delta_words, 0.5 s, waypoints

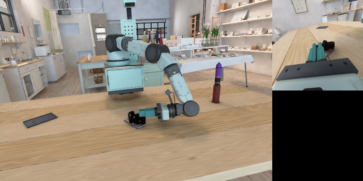R 9 331 712, -100 6 7, 7 0 100, 7. Camera 392, -2 29 96, 100 6 0

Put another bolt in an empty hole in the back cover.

R left 1 down 3 close 2
